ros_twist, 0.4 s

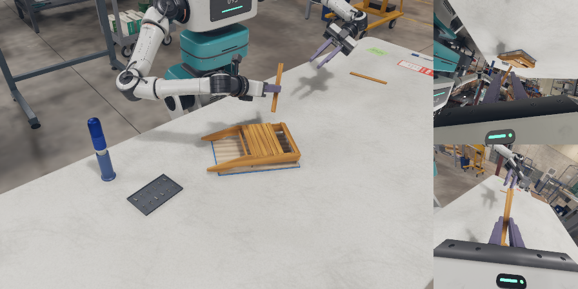R 446 -54 189, 1 93 -38, 97 8 24, 16. L 420 199 201, 0 -92 -39, 89 18 -42, 29. Base. Camera 1158 -874 809, -61 48 -63, 62 78 0

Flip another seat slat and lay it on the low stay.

right_twist: {linear: {x: 0.059, y: -0.029, z: -0.036}, angular: {x: -0.68, y: -0.38, z: 0.22}}
right_gripper: {position: 0.013}
left_twist: {linear: {x: 0.014, y: 0.210, z: -0.088}, angular: {x: 0.61, y: 0.61, z: 0.38}}
left_gripper: {position: 0.029}
cmd_vel: {linear: {x: 0.000, y: 0.000}, angular: {z: 0.000}}
